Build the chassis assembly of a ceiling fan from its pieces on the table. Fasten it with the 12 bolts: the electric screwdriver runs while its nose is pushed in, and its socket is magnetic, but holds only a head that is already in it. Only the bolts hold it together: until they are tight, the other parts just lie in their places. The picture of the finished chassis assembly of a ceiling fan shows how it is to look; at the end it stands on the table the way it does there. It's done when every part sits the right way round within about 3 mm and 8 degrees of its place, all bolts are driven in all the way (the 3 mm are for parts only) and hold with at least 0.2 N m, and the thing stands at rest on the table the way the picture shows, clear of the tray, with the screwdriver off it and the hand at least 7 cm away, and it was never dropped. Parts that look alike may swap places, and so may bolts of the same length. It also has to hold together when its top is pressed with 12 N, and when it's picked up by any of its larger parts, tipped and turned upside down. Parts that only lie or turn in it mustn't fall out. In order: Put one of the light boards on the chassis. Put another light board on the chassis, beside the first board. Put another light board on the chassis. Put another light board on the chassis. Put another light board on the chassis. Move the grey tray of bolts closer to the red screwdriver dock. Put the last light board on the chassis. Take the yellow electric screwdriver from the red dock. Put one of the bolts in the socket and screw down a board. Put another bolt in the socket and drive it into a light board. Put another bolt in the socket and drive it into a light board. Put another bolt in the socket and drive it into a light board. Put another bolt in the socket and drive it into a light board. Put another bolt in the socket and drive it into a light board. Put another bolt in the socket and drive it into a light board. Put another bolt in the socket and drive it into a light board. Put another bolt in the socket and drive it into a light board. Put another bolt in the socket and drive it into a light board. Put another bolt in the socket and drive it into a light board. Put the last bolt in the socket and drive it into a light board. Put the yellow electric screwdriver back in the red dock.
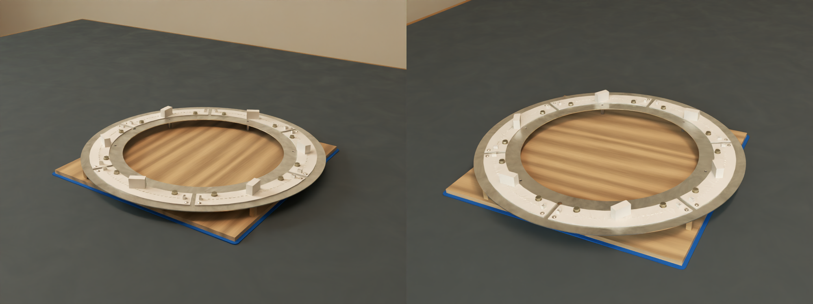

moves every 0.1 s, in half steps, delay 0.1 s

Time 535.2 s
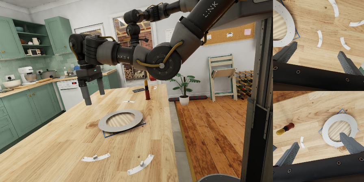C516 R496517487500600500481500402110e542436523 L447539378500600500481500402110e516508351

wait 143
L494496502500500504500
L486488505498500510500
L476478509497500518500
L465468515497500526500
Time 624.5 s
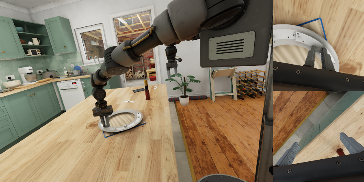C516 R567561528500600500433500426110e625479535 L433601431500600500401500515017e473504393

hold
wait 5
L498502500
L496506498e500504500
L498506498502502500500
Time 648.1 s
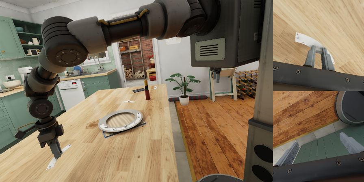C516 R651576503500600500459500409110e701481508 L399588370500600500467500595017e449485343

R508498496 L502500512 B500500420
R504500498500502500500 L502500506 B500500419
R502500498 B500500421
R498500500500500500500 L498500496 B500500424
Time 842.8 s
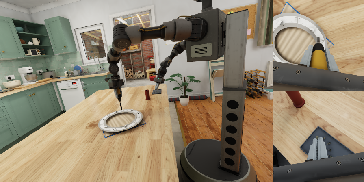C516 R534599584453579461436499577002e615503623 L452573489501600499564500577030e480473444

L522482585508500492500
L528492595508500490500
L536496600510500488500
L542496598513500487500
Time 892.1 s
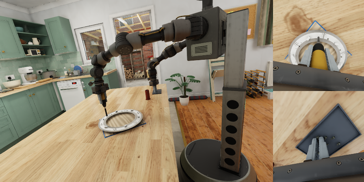C516 R533608589504600497569500572006e583507592 L425576470500600499565500576030e480484451

hold
hold
hold
R502502502500500500494
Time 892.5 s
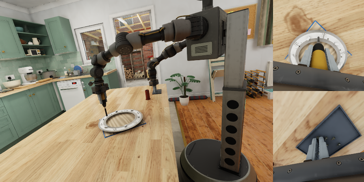C516 R533608589504600497568500573006e583507591 L425575470500600500565500576030e480484451

hold
hold
hold
hold
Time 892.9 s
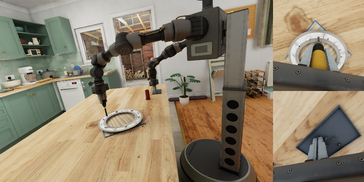C516 R533608589504600497568500573002e583507591 L425575470500600500565500576030e480484451

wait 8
R502500500
R502496500 L500500500
R502490500500498502500 L500504500498500500500
R502482498496486506500 L500506500
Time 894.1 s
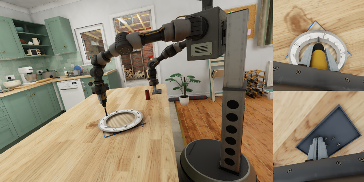C516 R533608589504600497568500573002e583507592 L425576470501600500565500576030e480484451

R502478494491470514500 L502506500
R500480492487448523500 L502506500
R498486490485432533500 L502506500
R498490490486424541500
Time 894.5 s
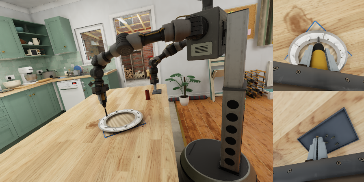C516 R533604588495599491549510587002e589503601 L425576470500600499564500576030e480485452

R500490490490422546500 L500506500
R500490490496422550500 L500506500
R502490488500424554500
R502490490504430554500
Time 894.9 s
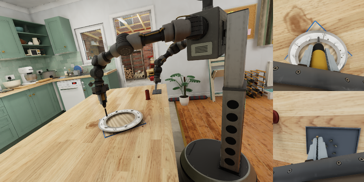C516 R533601586470592474480521596002e606502617 L425577471500600499564501576030e481485453

R502490492506438552500 L500508500
R502490494506454540500
R500494496505472528500 L500508500
R500498498503486514500
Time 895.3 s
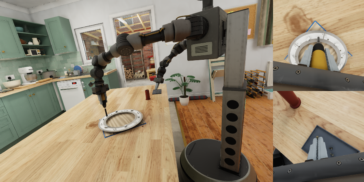C516 R534599584454580462439503579002e615504622 L425577471500600499564501576030e481485453

R500500500
L500508498
hold
hold
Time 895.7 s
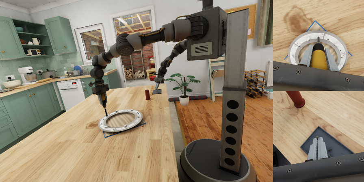C516 R534599584452579461436500577002e615504622 L425577471500600499565501576030e481485453

hold
L500508498
hold
hold
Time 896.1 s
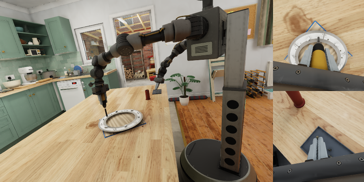C516 R534599584452579461436500577002e615504622 L425577471500600499564500576030e481486453

hold
L500508500
hold
hold
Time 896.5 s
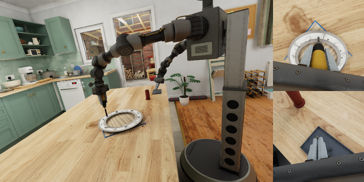C516 R534599584452579461436500577002e615504622 L425577471500600499564500576030e481486453

L500508498
hold
hold
L502508498
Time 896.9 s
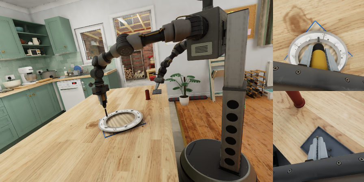C516 R534599584452579461436500577002e615504622 L425577471500600499564500576030e481486453

hold
hold
hold
hold
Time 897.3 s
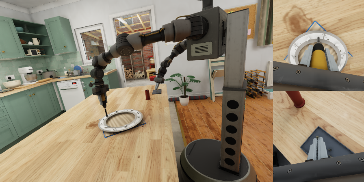C516 R534599584452579461436500577002e615504622 L425577470500600499564500577030e481486452

hold
hold
L502506500
hold
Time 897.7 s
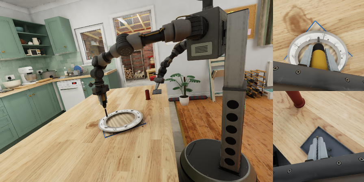C516 R534599584452579461436500577002e615504622 L425577470500600499564500577030e481486452

hold
hold
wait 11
L502502498
L500498498
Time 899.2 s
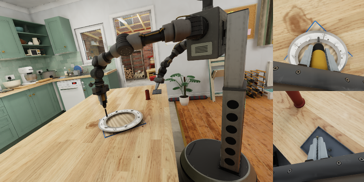C516 R534599584452579461436500577002e615504622 L425577470500600499564501577030e481486452

L502486502
L506470506500500498500
L515458527502500496500
L524462549504500494500
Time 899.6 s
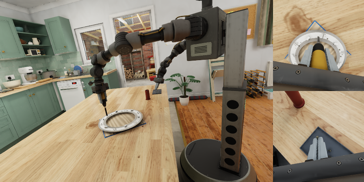C516 R533599584453579461436500577002e615504622 L425574471501600499564500577030e480483451

L537476574506500492500
L544490592508500488500
L548496600511500486500
L548494600510500488500
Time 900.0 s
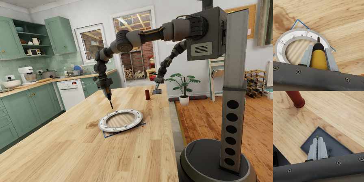C516 R534599584453579461436500577002e615504622 L434570488508600505564491576030e481480457

L552492598510500490500
L556494594508500490500
L558498590508500490500
L558500588508500490500
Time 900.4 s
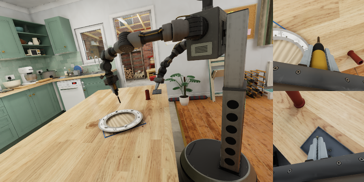C516 R534599584453579461436500577002e615504622 L445569510516598512563481575030e483481467

L559498584506500492500
L563496581506500494500
L569496577506500492500
L575496575508500490500
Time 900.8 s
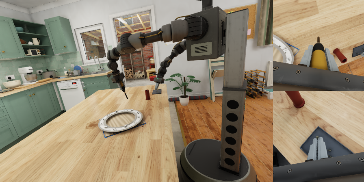C516 R534599584453579461436500577002e615504622 L458569528521596516562474574030e485482474

L579498573508500490500
L581498569510500488500
L583496564510500488500
L590494562510500488500
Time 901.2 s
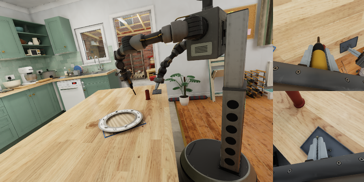C516 R534599584453579461436500577002e615504622 L476569544529593522559465572030e487485477

L590494560510500488500
L590496558510500488500
L590498556508500488500
L590498554508500488500
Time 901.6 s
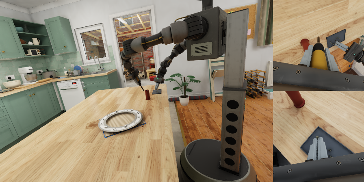C516 R534599584453579461436500577002e615504622 L498568558537588529555454569030e489491480

L588496554510500488500
L584498552510500488500
L566506541508500490500
L549516528
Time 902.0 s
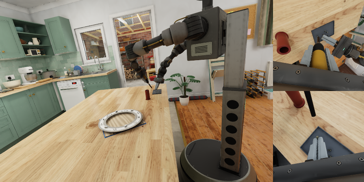C516 R534599584453579461436500577002e615504622 L514568569543583535552446566030e491496484

L529516517502500498500
L514514509
L504508504
hold
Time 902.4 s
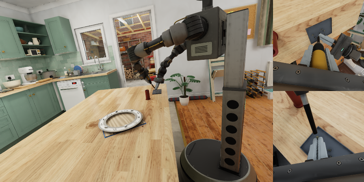C516 R534599584453579461436500577002e615504622 L519572572544582536551444566030e494500487

hold
L500498498
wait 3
L500498500502500500500
hold
hold
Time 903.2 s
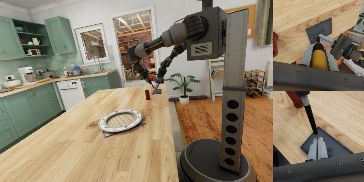C516 R534599584453579461436500577002e615504622 L519572572544582536551444565030e494500487

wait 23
L502500500
L504502502
L506506504
L506508504500500498500
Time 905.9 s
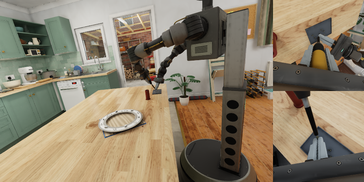C516 R534599584453579461436500577002e615504622 L520573573544582536551444565030e494501487

L506508504
hold
L502502502
R500496498 L502504502
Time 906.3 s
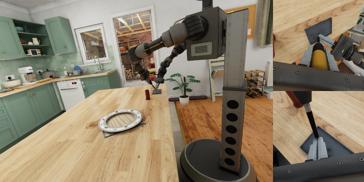C516 R534599584453579461436500577002e615504622 L521574573545582536551443565030e495502488

L504506502
L506506502
L508508502
L506508502
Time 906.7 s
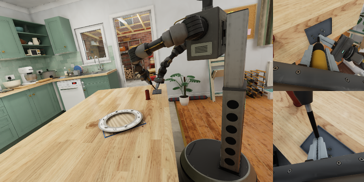C516 R534600584453580462436500577002e615504622 L521575574545582536550443565030e496502489

L506508502
hold
hold
hold
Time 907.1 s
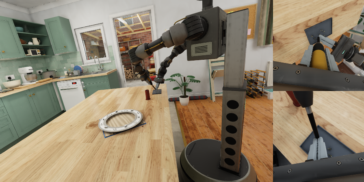C516 R534600585453580462436500577001e615504622 L521576574545582536550444565030e496503489

L502502500
L502500500
L500498500
hold
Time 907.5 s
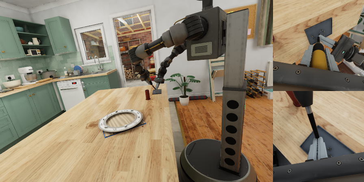C516 R534599584453580462436500577001e615504622 L521576574545582536551443565030e496503489

hold
hold
hold
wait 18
L500500498
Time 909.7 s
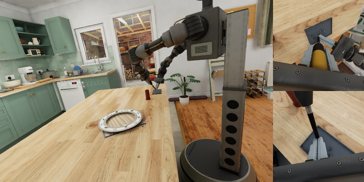C516 R534599584453579462436500577001e615504622 L521575574545582536551443565030e496502489

R496496496498500502514 L500498498
R498498498500500502512 L500498498
hold
L500498500
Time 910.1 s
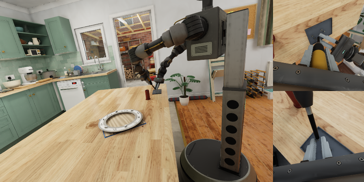C516 R534599584452579461436499577013e615504622 L521575573545582536551443565030e495502488

hold
hold
R500500500500500498500
R502502500502500494500 L496492496
R506504502508502488500 L488486492
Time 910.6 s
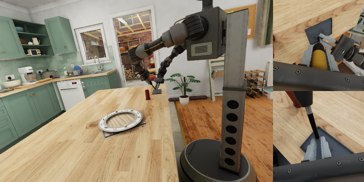C516 R534599584454580462436500577013e614504622 L521575573545582536551443565030e495502488

R512510506515504479500 L469482483498500502500
R514512511519504471500e447466478 L449482472496500504500
R513512513523506467500 L427484463496500506500
R511510514525506465500 L416488456494500508500
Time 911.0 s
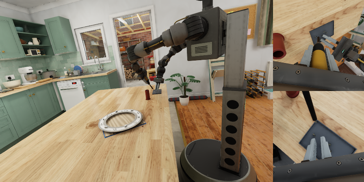C516 R536601586467590472439502579013e608499619 L512572569543583535552446566030e493499486

R513510515525506465500 L412490452494500508500
R517510513525508467500 L416494448494500508500
R517506513525508469500 L418496443494500508500
R515506513523506471500 L421498433492500510500
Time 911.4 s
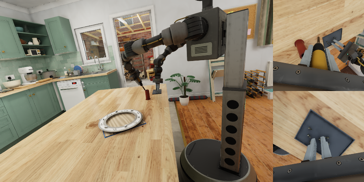C516 R539604589489599491443502582013e594495610 L494570558538587531555452568030e490493482

R510506508519504477500e460512450 L423500427492500510500
R506504504513502485496 L425500423492500510500
R504502502506502492500 L431498417492500512500
L438494413492500512500
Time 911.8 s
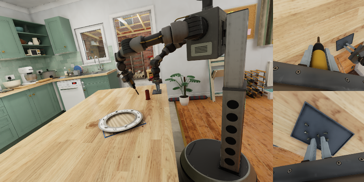C516 R541605591504600502446500584013e586496600 L477571542532591525558460571030e486489475

R502500498 L440494411492500512500
L438496413492500510500
L439496415492500510500e490476460
L446498414492500510500
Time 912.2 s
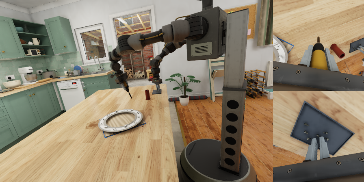C516 R541605590504600503446500584008e585496599 L463570523524595519561469573030e483485464

L448496410492500510500
L448494406492500508500
L446494408492500508500
L442496408494500510500
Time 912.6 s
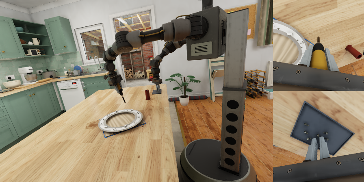C516 R541605590504600503446500584008e585496599 L451569503518597513563478575030e481481454

L442498406494500510500
L444498402494500508500
L448498408492500508500
L450498410492500510500
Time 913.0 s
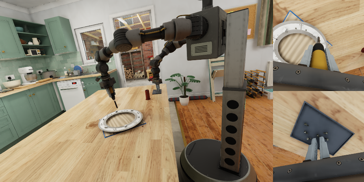C516 R541605591504600503446500584008e585496599 L439569482512599509564486576030e480480446

L452496408492500510500
L454494404494500510500
L456496406494500510500
L458500414494500508500
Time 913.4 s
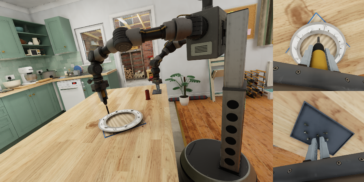C516 R541605591504600503446500584008e585496599 L428569462505600503565494576030e480479440

L467510437494500506500
L478518459496500506500
R502500502 L489518482
L498514494
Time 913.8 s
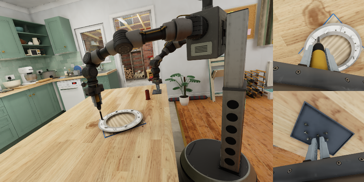C516 R541605591504600503446500584008e585496599 L422573449501600500565500576030e480483439

hold
L502500502
hold
hold
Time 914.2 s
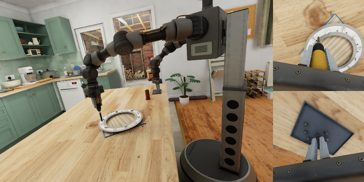C516 R541605591504600503446500584008e585496599 L422574449501600500565500576030e480484439

hold
hold
hold
hold
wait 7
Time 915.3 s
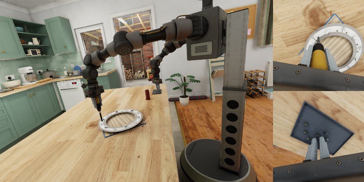C516 R541605591504600503446500584008e585496599 L422574449501600500565500576030e480484439

hold
hold
hold
hold
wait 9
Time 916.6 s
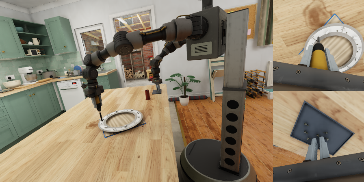C516 R541605591504600503446500584008e585496599 L422574449501600500565500576030e480484439

hold
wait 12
R502502502500498500500 L502500500
R502506504500496500500 L504502500
R502510504500494500500 L504502500
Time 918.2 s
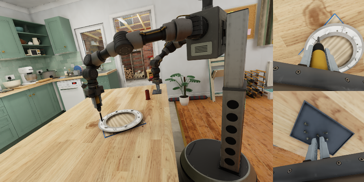C516 R542605591504600503445500584008e585496599 L422574449501600500565500576030e480484439

R502512504 L502502500
R502510502500498500500 L500502500
R502508500
R502504498 L502500500
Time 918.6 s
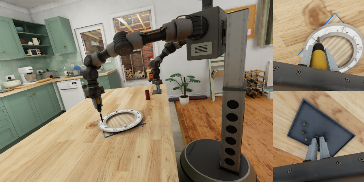C516 R542607592504600503443500582008e585498598 L422575449501600500565500576030e480485439

hold
L502498500
R500500500500500500503
R500500500500500500503 L500496502
